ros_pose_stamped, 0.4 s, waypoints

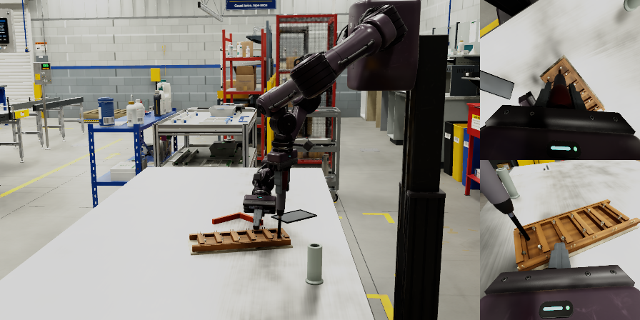R 437 73 800, 8 85 -51, 100 -9 1, 0. L 351 138 944, 0 -1 -100, 50 86 0, 33. Base. Camera 343 1708 1336, 9 -98 -19, -100 -9 -1
right_pose: {position: {x: 0.4370, y: 0.0732, z: 0.8005}, orientation: {x: -0.640, y: -0.589, z: -0.368, w: 0.329}}
right_gripper: {position: 0.0000}
left_pose: {position: {x: 0.3508, y: 0.1384, z: 0.9439}, orientation: {x: 0.260, y: 0.966, z: -0.002, w: 0.002}}
left_gripper: {position: 0.0334}
base: {forward: 0.0000, left: 0.0000, turn_left: 0.000}

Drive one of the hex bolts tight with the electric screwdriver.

right_pose: {position: {x: 0.4357, y: 0.0721, z: 0.7958}, orientation: {x: -0.644, y: -0.591, z: -0.362, w: 0.325}}
right_gripper: {position: 0.0002}
left_pose: {position: {x: 0.3485, y: 0.1439, z: 0.9500}, orientation: {x: 0.258, y: 0.966, z: 0.002, w: -0.002}}
left_gripper: {position: 0.0000}
base: {forward: 0.0001, left: 0.0001, turn_left: 0.000}
